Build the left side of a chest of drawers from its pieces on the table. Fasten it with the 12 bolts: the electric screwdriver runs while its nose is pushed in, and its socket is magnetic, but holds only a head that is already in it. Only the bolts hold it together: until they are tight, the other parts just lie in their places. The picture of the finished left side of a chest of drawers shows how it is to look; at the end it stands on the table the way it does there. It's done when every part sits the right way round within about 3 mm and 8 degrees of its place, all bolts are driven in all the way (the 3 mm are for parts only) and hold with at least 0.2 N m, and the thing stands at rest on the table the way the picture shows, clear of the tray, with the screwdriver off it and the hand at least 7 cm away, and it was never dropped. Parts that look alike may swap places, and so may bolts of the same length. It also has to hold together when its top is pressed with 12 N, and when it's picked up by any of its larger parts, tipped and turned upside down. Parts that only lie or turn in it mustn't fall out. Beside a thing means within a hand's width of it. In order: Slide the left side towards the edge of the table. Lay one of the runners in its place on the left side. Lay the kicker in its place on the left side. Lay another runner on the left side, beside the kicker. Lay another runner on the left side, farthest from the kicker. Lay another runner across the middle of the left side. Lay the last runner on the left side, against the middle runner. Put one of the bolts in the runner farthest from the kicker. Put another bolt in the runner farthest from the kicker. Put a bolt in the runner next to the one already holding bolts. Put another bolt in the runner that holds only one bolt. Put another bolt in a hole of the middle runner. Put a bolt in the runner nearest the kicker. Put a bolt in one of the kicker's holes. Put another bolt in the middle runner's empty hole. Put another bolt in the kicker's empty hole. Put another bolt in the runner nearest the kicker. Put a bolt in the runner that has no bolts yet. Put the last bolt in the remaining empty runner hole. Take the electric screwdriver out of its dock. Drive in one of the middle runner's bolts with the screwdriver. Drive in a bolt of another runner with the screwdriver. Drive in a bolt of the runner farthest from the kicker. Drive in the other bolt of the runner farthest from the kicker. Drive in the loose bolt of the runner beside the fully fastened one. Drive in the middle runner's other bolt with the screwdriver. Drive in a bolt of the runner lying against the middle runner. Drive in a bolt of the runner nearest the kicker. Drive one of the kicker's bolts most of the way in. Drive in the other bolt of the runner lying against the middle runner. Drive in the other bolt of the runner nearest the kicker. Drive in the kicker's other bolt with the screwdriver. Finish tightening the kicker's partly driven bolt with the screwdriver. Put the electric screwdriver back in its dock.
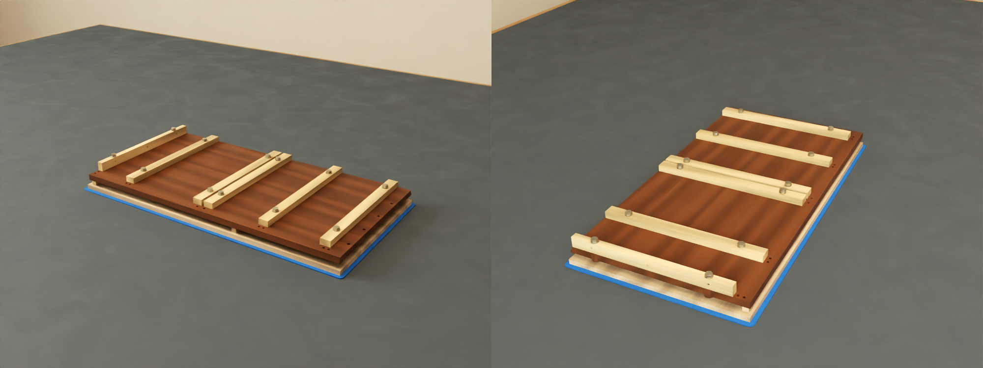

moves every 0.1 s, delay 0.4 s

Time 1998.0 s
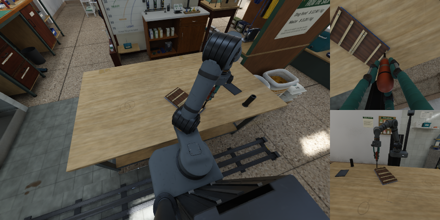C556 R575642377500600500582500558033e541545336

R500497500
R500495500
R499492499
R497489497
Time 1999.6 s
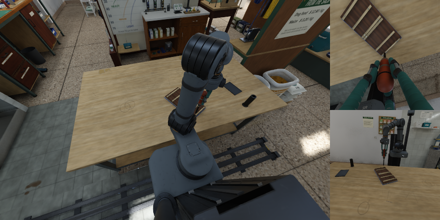C556 R554635359501600502576498565033e520538315

hold
hold
hold
hold
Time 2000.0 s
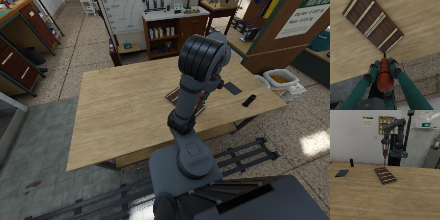C556 R553635358500600501576499565033e520538315

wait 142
R500499500500496500500
R500499500500491500500
R499499499500488500500
R499499499500488500500
R500499500500492500500
hold
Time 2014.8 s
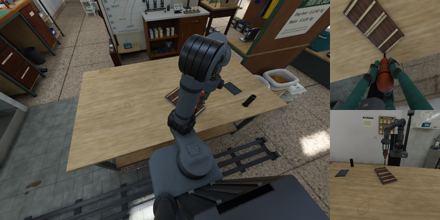C556 R553635358500600501570499572033e520538315

R500499500
hold
hold
hold
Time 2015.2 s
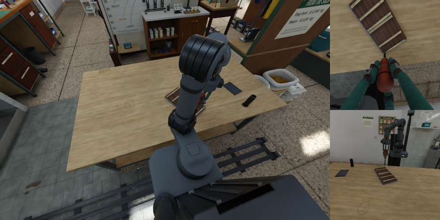C556 R553635358500600500562500578033e520538314

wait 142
R501501501
R503502501
R504503501
R505505501
R505506502
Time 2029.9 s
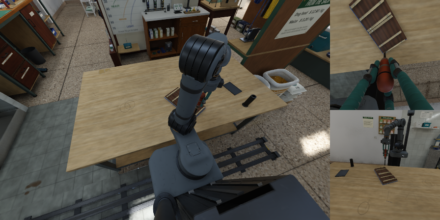C556 R553636358500600501563499578033e520538315

R503505501
R501504500
R500503499
R500501500
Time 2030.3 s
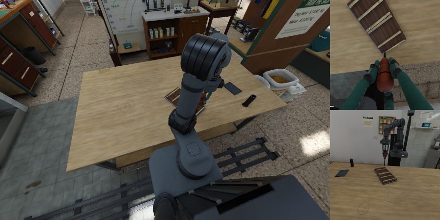C556 R554638359500600500563500578033e522538317

hold
hold
hold
hold
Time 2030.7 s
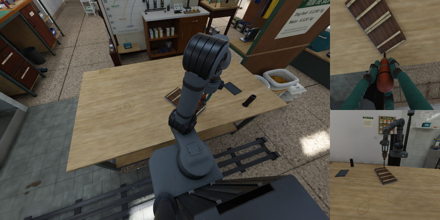C556 R555640359500600501563499578033e523538317

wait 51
R501499500
hold
hold
hold
R500499500
hold
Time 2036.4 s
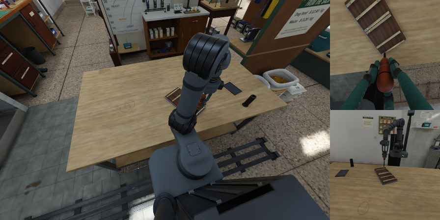C556 R555640359500600500563500578033e523539317

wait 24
R500501500
R500502500e500504500
R500502500
hold
hold
hold
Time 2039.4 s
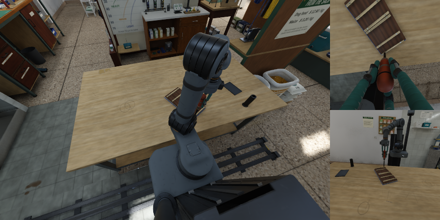C556 R555640359500600500563500578033e523539318

hold
hold
hold
hold
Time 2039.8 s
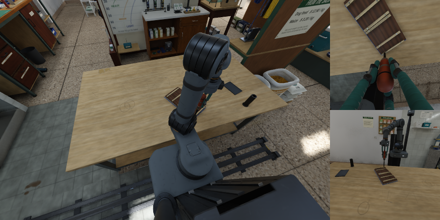C556 R555640359500600501563500578033e523539318

hold
hold
hold
hold
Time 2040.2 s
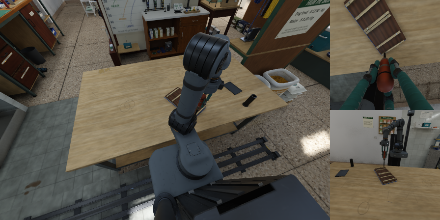C556 R555640359500600501563500578033e523539318

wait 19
R500502500
R500506500
R500508500
R500508500
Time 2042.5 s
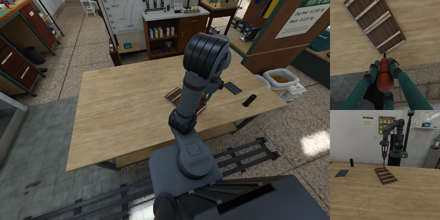C556 R555640359500600500563500578033e523539318

R500505500
R500504500
R500503500
hold
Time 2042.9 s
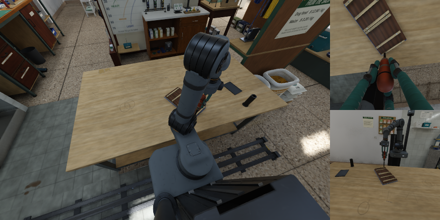C556 R555641360500600501563499578033e524539319

hold
R500504500
hold
hold
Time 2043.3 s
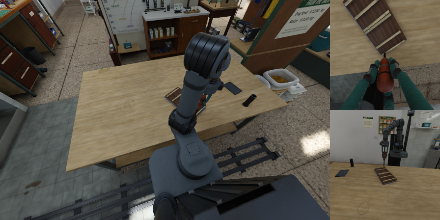C556 R555641359500600501563499578033e524539318

hold
hold
R500504500
hold
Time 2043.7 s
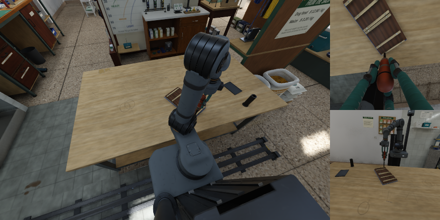C556 R555641359500600501563499578033e524539319

hold
hold
hold
hold
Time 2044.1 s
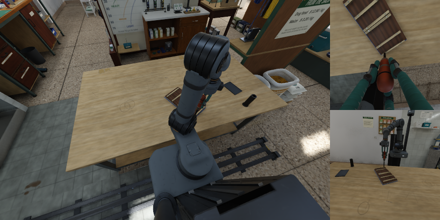C556 R555641359500600501563499578033e524539319

hold
hold
hold
hold
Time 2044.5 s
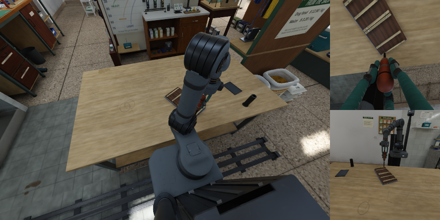C556 R555642359500600501563499578033e524539319

hold
R500504500
hold
hold
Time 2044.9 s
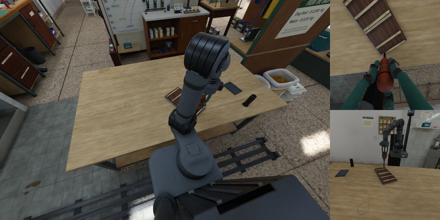C556 R555642359500600501563499578033e524539319

R500503500
hold
hold
R500504500
hold
hold
R500503500
hold
hold
R500504500
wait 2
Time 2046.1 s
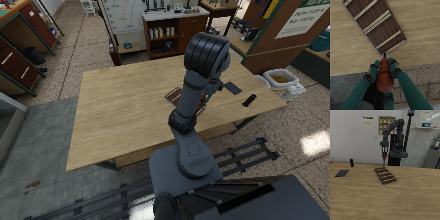C556 R555642359500600501563499578033e524539319

hold
hold
hold
hold
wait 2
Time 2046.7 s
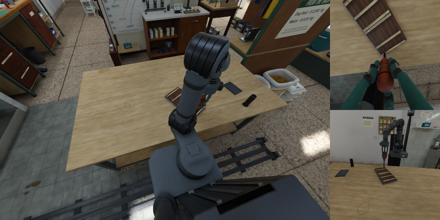C556 R555642359500600501563499578033e524539319

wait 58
R500503500
R500502500
R500500500
R500500500
R500499500
R500498500
R500497500
R500496500
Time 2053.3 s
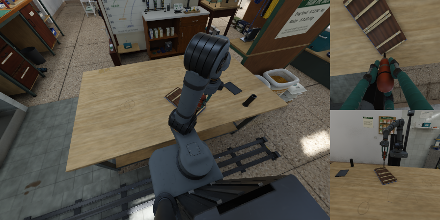C556 R555641359500600501563499578033e523539318

R500494500
R500489500
R500484500
R502477500
